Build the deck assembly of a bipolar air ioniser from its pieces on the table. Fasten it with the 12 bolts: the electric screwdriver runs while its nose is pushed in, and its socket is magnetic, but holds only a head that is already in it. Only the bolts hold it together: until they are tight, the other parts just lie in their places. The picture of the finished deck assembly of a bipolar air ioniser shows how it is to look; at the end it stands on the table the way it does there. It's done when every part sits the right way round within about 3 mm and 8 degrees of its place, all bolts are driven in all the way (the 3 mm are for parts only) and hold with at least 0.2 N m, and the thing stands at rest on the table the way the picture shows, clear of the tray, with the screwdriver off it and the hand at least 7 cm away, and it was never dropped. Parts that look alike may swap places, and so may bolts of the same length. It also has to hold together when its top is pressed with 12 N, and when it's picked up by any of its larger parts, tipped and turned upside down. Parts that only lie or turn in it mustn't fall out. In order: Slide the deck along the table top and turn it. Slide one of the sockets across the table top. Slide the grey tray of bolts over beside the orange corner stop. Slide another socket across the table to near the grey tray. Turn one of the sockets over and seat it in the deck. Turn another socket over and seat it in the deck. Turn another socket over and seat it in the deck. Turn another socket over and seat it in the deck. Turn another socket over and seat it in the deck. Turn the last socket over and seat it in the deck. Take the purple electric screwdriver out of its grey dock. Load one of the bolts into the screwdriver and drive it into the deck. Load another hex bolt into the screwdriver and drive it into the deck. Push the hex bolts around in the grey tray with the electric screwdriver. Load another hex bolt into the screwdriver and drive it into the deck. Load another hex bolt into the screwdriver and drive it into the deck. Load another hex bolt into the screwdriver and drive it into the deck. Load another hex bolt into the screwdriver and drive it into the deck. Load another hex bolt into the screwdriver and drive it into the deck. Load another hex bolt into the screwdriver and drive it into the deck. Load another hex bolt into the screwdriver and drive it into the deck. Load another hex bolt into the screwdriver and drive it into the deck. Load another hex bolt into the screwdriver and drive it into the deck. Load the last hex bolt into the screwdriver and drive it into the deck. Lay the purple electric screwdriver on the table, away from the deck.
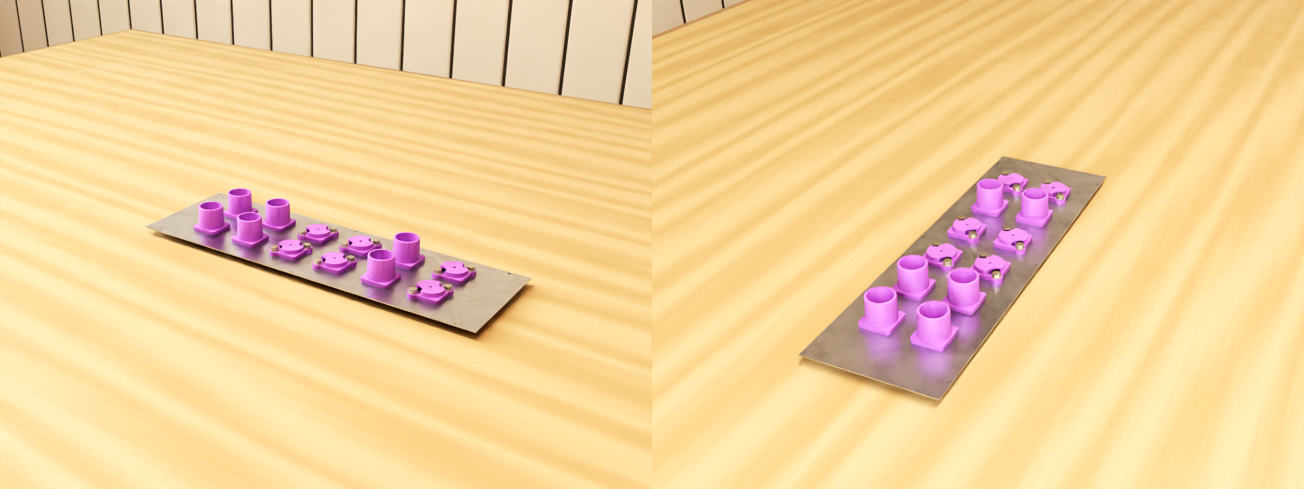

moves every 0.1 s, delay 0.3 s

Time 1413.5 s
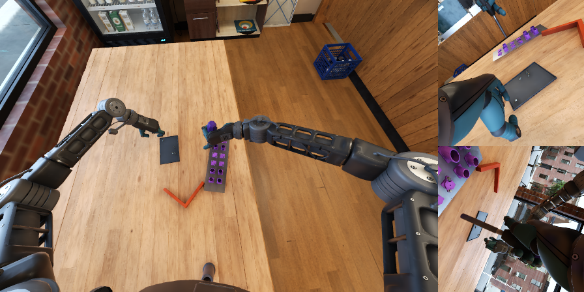C566 R484627325433530568430504429000t566595579i521530572m505527565r488529563e601578262 L419664336488599497401487489016t517476607i517433608m506457574r490460566e375601253 E507566

L505503504499493499500t500499499i500502499
L507506506498491498500t500498497i501509496m500500498r500500499
L508512506498490497500t501492495i503514493m500500497r500500497
L510517507498488496500t502488494i503514493m500500497
L508516506498490497500t500501502i498493503m500499502r500500502
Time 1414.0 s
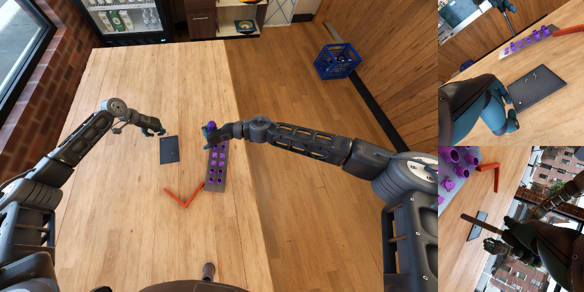C566 R484627325433530568430504429000t566595579i521530572m505527565r488529563e601578262 L422665337491599493403490478004t517468606i518441607m506457574r490460565e377602254 E507566

L504508503499495499500t499504502
Lt499504502i498491504m500500502
Lt499502502m500500501
hold
Lt500500501
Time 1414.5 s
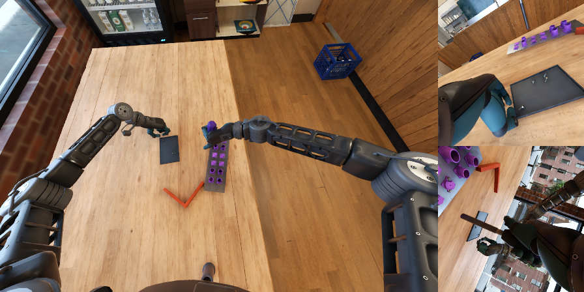C566 R484627325433530568430504429000t566595579i521530572m505527565r488529563e601578262 L425671340497599489407493465002t518466605i518440607m506456574r490460566e379605255 E507566

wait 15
L501500499
L501501497
L502503496500501500500
L502503496
L502503496
L501503496500501500500
